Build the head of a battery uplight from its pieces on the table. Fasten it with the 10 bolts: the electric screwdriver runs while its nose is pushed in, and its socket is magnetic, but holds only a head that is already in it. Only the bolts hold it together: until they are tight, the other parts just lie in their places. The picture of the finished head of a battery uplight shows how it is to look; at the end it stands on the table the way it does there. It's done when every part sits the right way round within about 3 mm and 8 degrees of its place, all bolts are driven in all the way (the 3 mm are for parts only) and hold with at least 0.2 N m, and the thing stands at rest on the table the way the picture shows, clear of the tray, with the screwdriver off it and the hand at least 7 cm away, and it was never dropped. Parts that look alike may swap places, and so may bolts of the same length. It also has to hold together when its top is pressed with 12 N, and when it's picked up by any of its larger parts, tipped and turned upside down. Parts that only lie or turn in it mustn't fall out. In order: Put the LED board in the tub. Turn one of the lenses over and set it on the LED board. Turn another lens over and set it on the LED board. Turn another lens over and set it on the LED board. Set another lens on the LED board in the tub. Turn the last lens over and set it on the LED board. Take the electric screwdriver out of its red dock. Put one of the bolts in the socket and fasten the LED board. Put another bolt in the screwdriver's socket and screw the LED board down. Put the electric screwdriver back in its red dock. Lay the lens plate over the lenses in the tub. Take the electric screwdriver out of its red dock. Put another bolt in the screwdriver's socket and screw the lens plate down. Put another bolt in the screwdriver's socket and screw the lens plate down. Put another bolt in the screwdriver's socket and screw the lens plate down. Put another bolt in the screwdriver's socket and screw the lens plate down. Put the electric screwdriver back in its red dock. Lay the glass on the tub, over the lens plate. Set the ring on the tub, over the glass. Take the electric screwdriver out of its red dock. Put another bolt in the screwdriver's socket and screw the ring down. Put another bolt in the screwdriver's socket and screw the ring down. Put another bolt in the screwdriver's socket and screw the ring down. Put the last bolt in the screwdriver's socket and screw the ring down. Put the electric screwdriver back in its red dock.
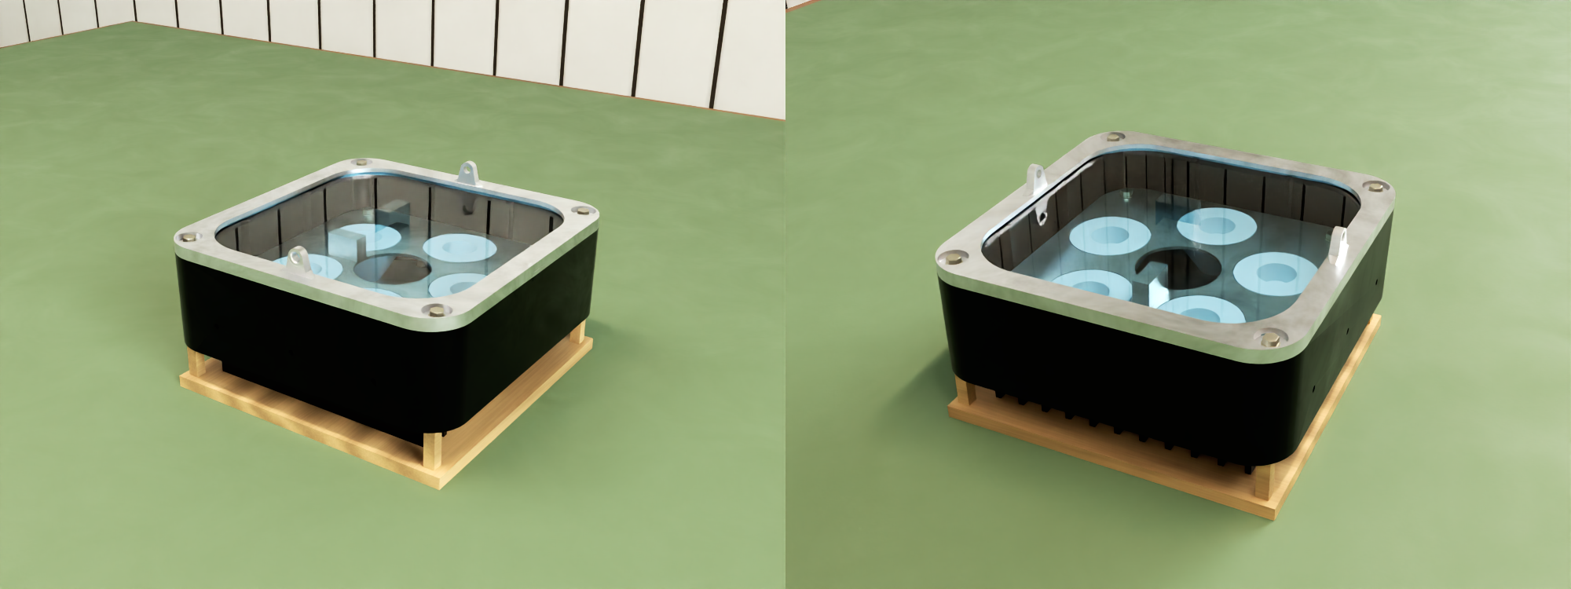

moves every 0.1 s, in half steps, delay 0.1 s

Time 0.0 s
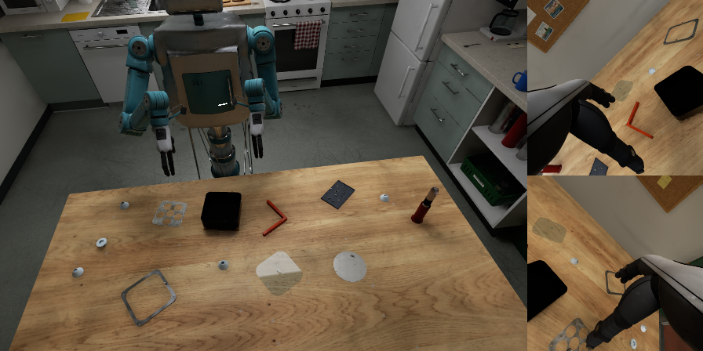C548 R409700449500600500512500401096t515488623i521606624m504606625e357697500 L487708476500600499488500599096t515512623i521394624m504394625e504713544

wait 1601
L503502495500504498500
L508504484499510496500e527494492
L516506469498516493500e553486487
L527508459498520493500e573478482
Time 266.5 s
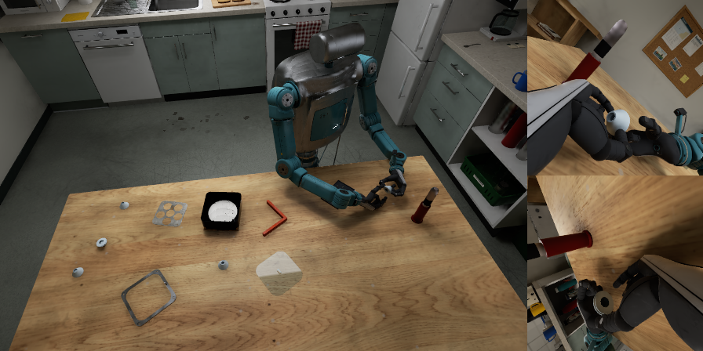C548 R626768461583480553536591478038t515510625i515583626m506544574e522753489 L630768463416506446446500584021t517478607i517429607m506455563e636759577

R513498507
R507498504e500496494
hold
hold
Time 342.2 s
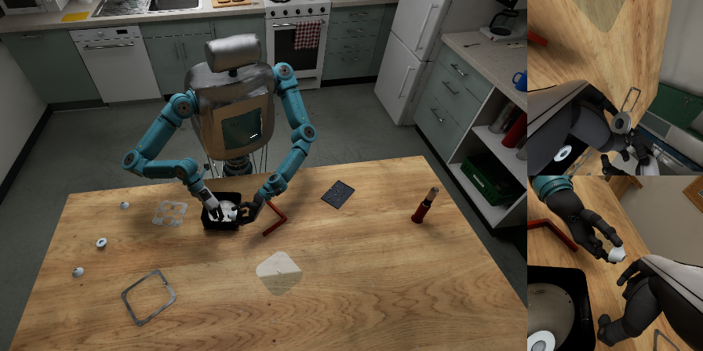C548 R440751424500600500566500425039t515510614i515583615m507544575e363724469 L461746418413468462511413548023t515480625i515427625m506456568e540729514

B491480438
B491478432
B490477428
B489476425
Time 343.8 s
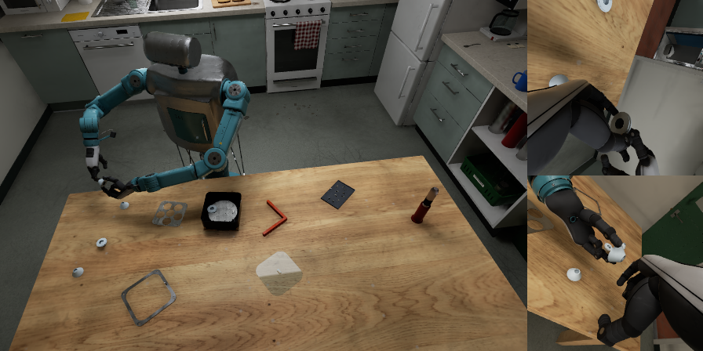C548 R310751483501600500496500400039t515510614i515583615m507544575e286724570 L321746463411469532541413527023t515480624i515427625m506456568e443729478

hold
hold
hold
hold
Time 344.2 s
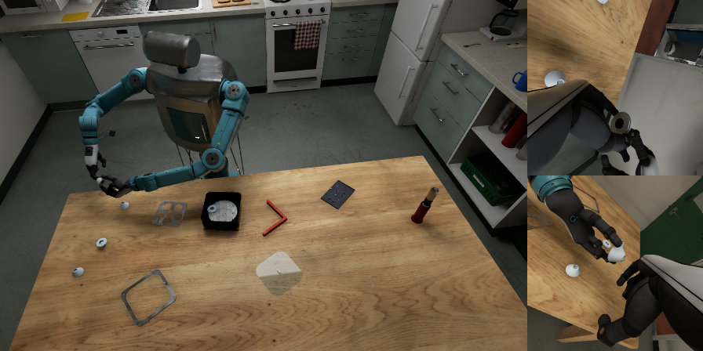C548 R309751484500600500494500400039t515510614i515583615m507544575e285724573 L320746464411468533541413526023t515480624i515427625m506456568e441729478

hold
hold
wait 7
L507500498498504501500
L519502497493512502500
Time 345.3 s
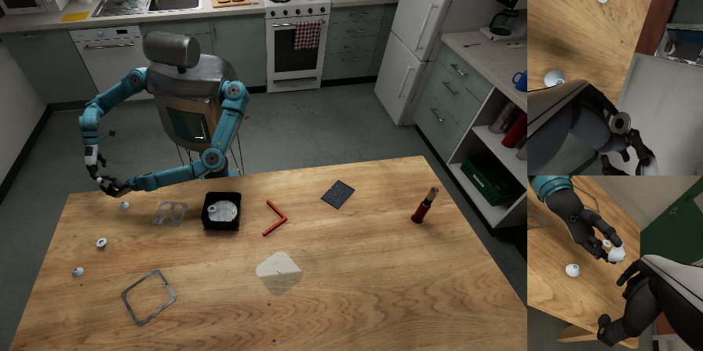C548 R308751484501600500494500400039t515510614i515583615m507544575e285724573 L319746464411469534541413526023t515480624i515427625m506456568e441729478

L539504492485522502500
L561504489476534504500
L578506487470544505500
L582504486466548506500
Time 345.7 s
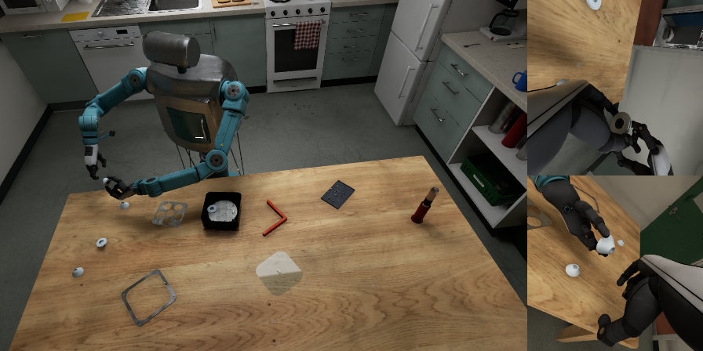C548 R308751484501600500494500400039t515510614i515583615m507544575e285724573 L328747463418472550547416529023t515480624i515427625m506456568e444731478

L584502486463546507500
L584502488461546507500
L585504491460546504500
L584502493460544504500
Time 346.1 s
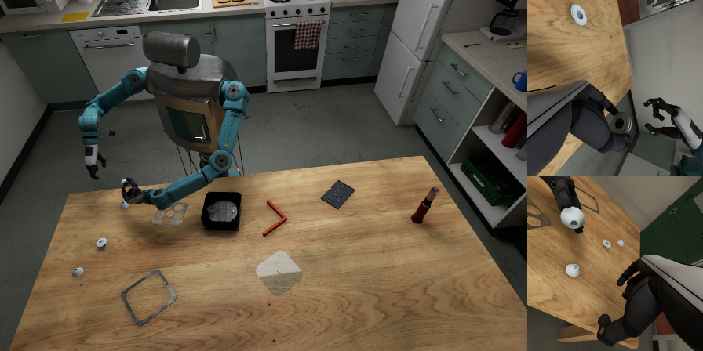C548 R308751484501600500494500400039t515510614i515583615m507544575e285724573 L347748462442487580561427531023t515480624i515427625m506456568e448728474

L584502495459542506500e529470476
L586502495457540506500
L586500495455538505500
L583500497455536505500
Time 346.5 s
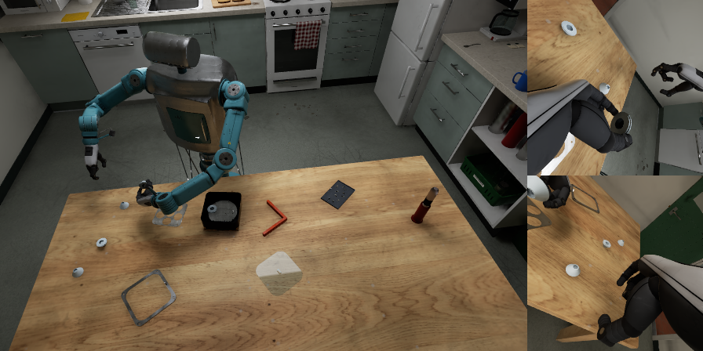C548 R308751484501600500494500400039t515510614i515583615m507544575e285724573 L366750461470512594573440532023t515480624i515427625m506456568e455723469

L582500496455536505500
L582498496455534507500
L584498495452532508500
L588500496452530508500e581478500
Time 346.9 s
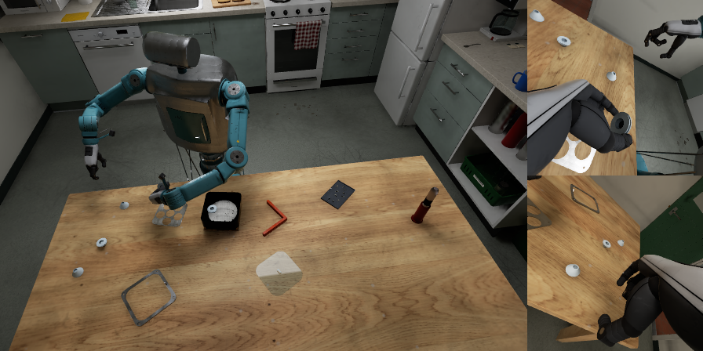C548 R308751484501600500494500400039t515510614i515583615m507544575e285724573 L385751460493544590584454529023t515480624i515427625m506456568e467719467

L588500496453526506500
L585500499452524508500
L586502502452524508500
L589502500452522510500
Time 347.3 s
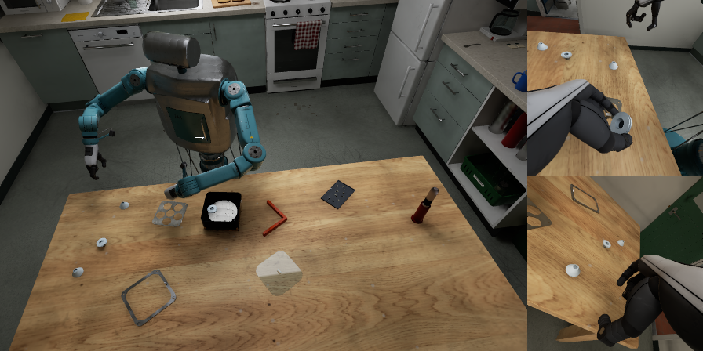C548 R308751484501600500494500400039t515510614i515583615m507544575e285724573 L405752458505573568592470526023t515480624i515427625m506456568e486715468

L591502501452520510500
L590502503452518510500
L590504503451516512500
L590506504451514514500
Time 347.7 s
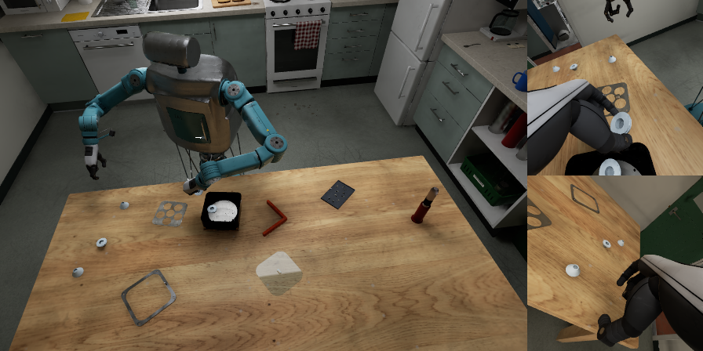C548 R308751484501600500494500400039t515510614i515583615m507544575e285724573 L425754457506593535597487519023t515480624i515427625m506456568e508711477

L579510506458510512500
L563518504466506510500
L541530500478504507500
L523542500489502503500
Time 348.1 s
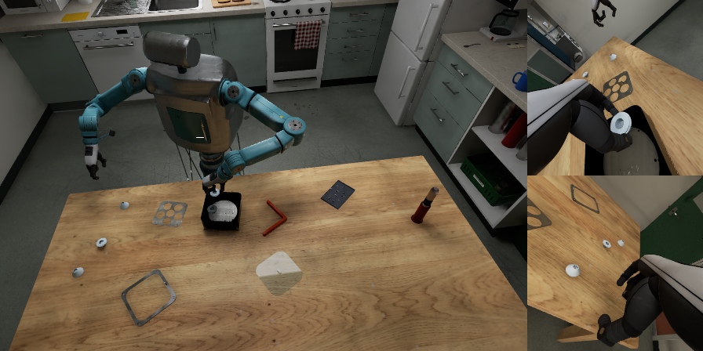C548 R308751484501600500494500400039t515510614i515583615m507544575e285724573 L442757456498600503599502513023t515480624i515427625m506456568e526703493

L508542500
L502530499
L500518500
hold
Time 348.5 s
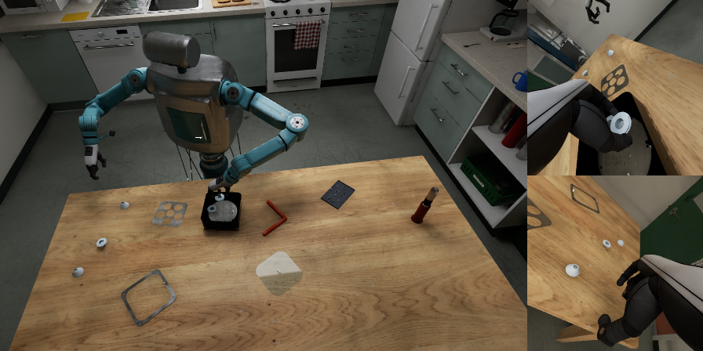C548 R308751484501600500494500400039t515510614i515583615m507544575e285724573 L444764456496600498599504512023t515480624i515427625m506456568e528703496

hold
hold
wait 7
Lt499496500
hold
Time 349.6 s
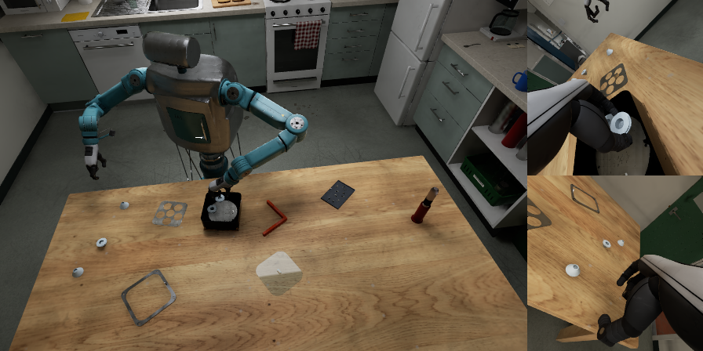C548 R308751484501600500494500400039t515510614i515583615m507544575e285724573 L444765456497600498599504512023t515480624i515427625m506456568e528703496

hold
hold
Lt501495499
hold
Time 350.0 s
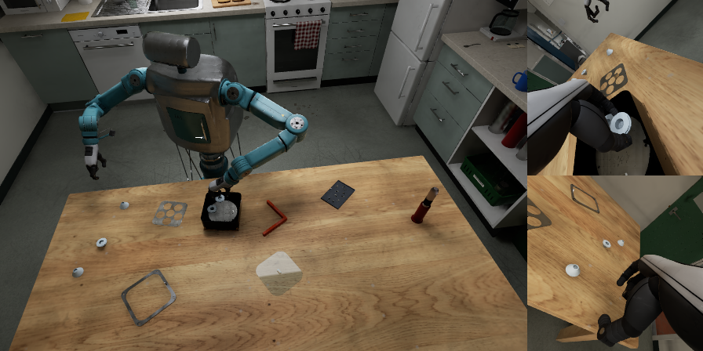C548 R308751484501600500494500400039t515510614i515583615m507544575e285724573 L444765456497600498599504512023t514480625i515427625m506456568e528703496

hold
hold
Lt500496499
hold
hold
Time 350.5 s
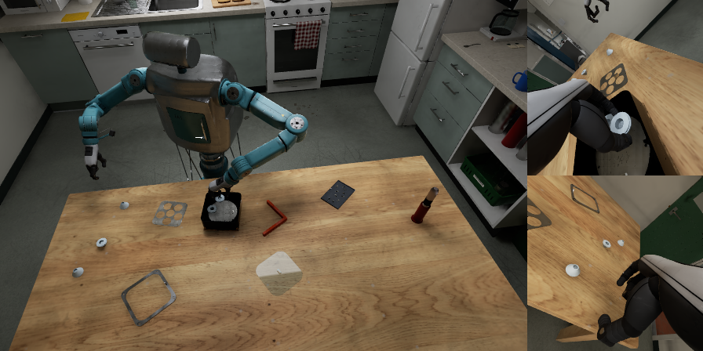C548 R308751484501600500494500400039t515510614i515583615m507544575e285724573 L444765456497600498599504512023t515480624i515427625m506456568e528703496

hold
hold
hold
Lt501496500
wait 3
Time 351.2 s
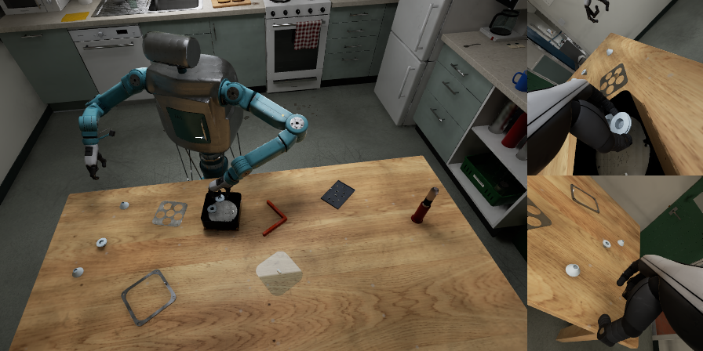C548 R308751484501600500494500400039t515510614i515583615m507544575e285724573 L444765456497600498599504512023t515480624i515427625m506456568e528703496

hold
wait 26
L499504498t500496499i501503500
L499508498
L500514498500500498500i500503500m500500501
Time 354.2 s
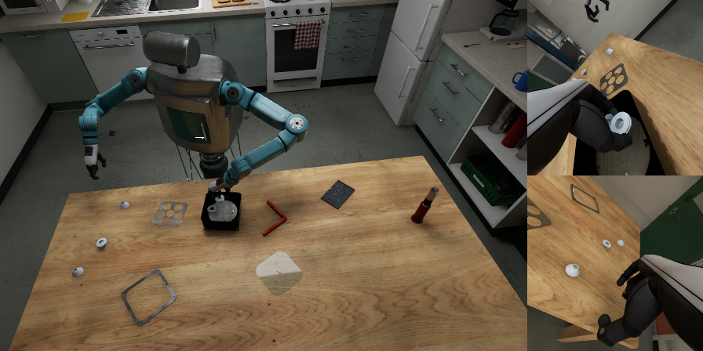C548 R308751484500600500494500400039t515510614i515583615m507544575e285724573 L444766456497600498599504512023t515479624i515426625m506456568e528704496

L500518498503500497500t500497500
L500518500
L500514500
L500510500e497498495
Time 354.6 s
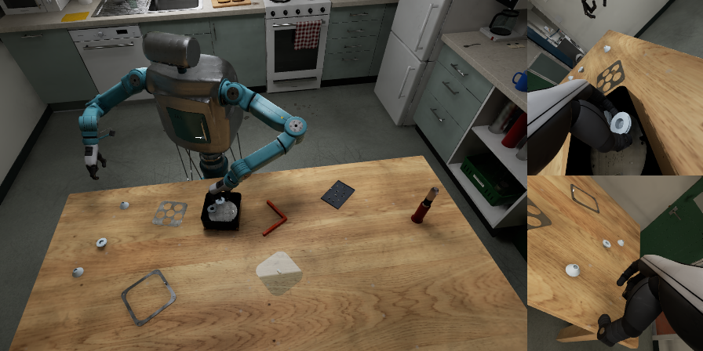C548 R308751484501600500494500400039t515510614i515583615m507544575e285724573 L444769455498600499599502512023t515480625i515426625m506456569e527705495

L500508500m500500501
hold
hold
hold
hold
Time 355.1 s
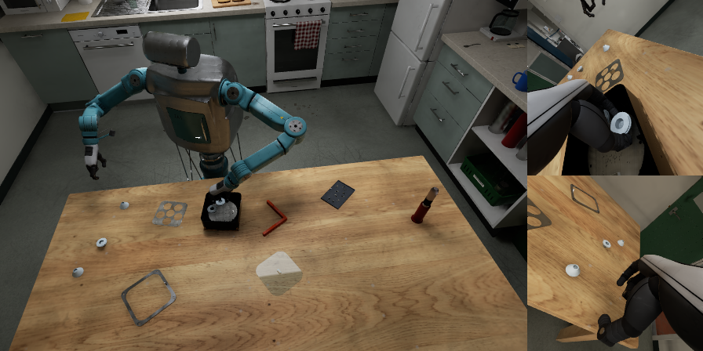C548 R308751484501600500494500400039t515510614i515583615m507544575e285724573 L444771455498600499599502512023t515480625i515426625m506456570e527705495

hold
hold
hold
hold
hold
hold
hold
hold
hold
hold
hold
hold
hold
hold
hold
hold
hold
hold
hold
hold
hold
hold
hold
hold
hold
hold
hold
hold
hold
hold
hold
hold
hold
hold
hold
hold
hold
hold
hold
hold
hold
hold
hold
hold
hold
hold
L501500502
hold
L500500500
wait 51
L500500502
hold
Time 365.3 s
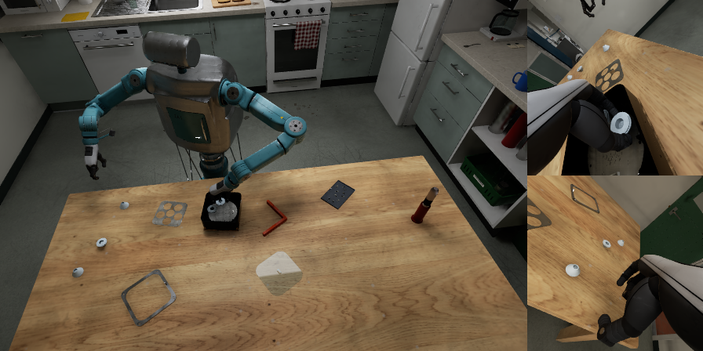C548 R308751484501600500494500400039t515510614i515583615m507544575e285724573 L444771456498600499599502512023t515480625i515426625m506456570e527705495

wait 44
Lt500498500i500502500
Lt500499500i500501500
Lt500501500i500499500
Lt500502500i500498500
Lt500502500i500498500
Lt500503500i500497500
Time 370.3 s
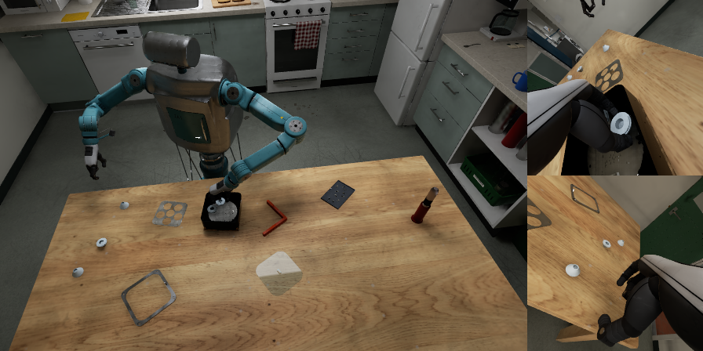C548 R308751484501600500494500400039t515510614i515583615m507544575e285724573 L444771456498600499599502512026t515481625i515424626m506456570e527705495

Lt500504500i500497500m500500502
Lm500500503
Lm500500503
Lm500500502
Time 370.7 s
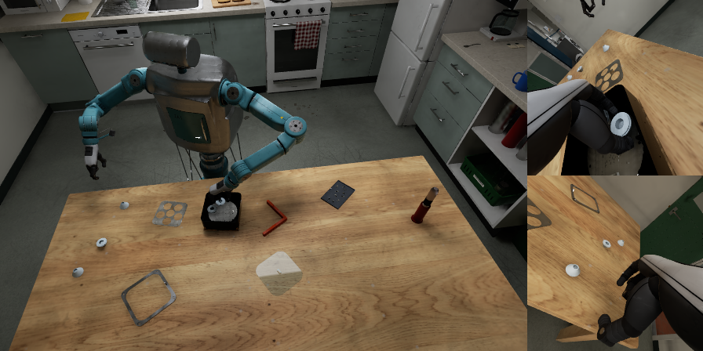C548 R308751484501600500494500400039t515510614i515583615m507544575e285724573 L444771456498600499599502512031t515485625i515421626m506456573e527705495

hold
Lm500500501
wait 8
L500498500
L500494500
L500482500
L500466500
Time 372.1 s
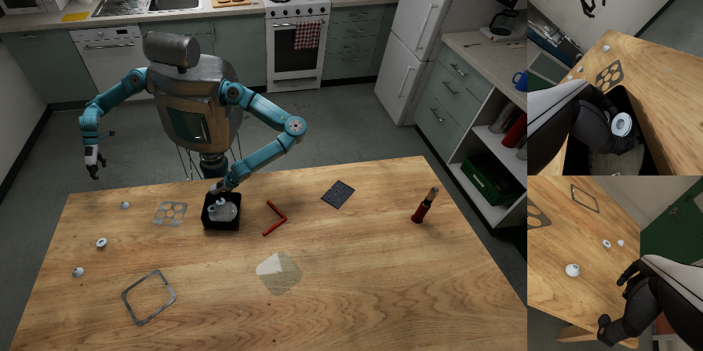C548 R308751484501600500494500400039t515510614i515583615m507544575e285724573 L444770456498600499599502512031t515485625i515421626m506456574e527705495

L500452498
L500440498
L500444498
L502460499
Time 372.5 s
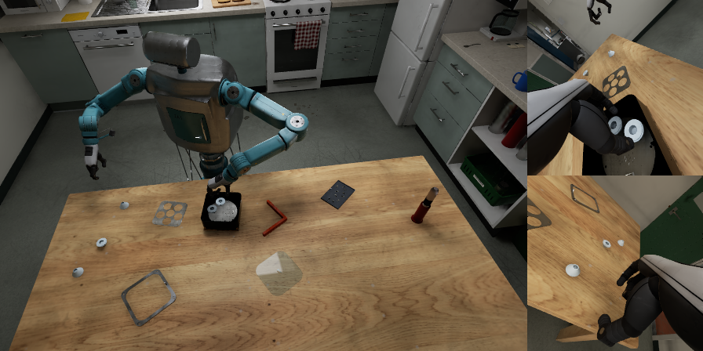C548 R308751484501600500494500400039t515510614i515583615m507544575e285724573 L445759456498600499599502512031t515485625i515421626m506456574e528701495

L500476500
L500490500
hold
hold
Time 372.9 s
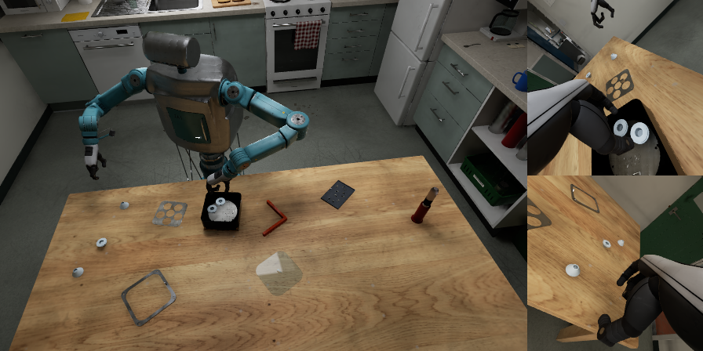C548 R308751484501600500494500400039t515510614i515583615m507544575e285724573 L445754455498600499599502512031t515485625i515421626m506456574e529700495

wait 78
Lt500501500i500498500
Lt500507501i500491501
Lt500517500i500482500
Lt501523499i501481499
Lt501520497i501483497
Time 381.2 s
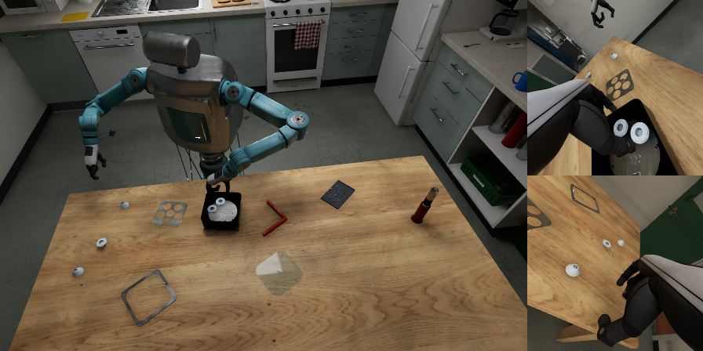C548 R308751484501600500494500400039t515510614i515583615m507544575e285724573 L445754455498600499599502512044t515492626i515411626m506456574e529700495

hold
Lt500504499
hold
hold
